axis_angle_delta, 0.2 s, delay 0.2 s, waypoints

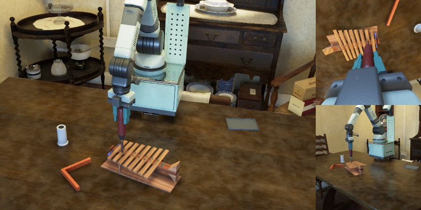R 431 -41 223, 1 0 -100, -25 -97 0, 32. Camera 1684 339 1072, -84 -16 -51, -21 98 4

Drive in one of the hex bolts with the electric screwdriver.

position: -0.1 0.0 -0.4; rotation: 1.00 0.03 0.07 0.1; gripper: 0.0
